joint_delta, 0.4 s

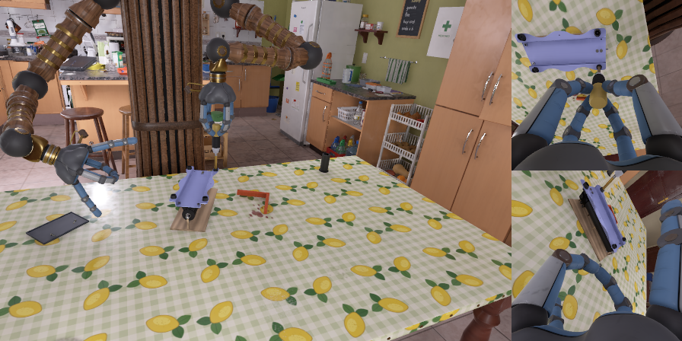R joints 86 42 -97 87 103 -77 -8, 568 -263 916, 6 87 -49, 99 -1 10, 0, tips 0 -8 162, 135 0 167, 0 8 162, -136 0 166. L joints 46 67 -103 129 62 -94 102, 480 94 1025, 3 -1 -100, -95 -30 -3, 24, tips 0 27 177, 21 -1 177, 0 -17 177, -20 -1 178. Torso joints 499. Base. Camera 1577 -231 1394, -83 37 -42, 38 92 6

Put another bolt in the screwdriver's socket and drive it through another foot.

R501500500501500500500500t500500500i500500500m500499499r500500500 L499501503503502497503485t497465476i464515474m502523485r540508470 B500500500
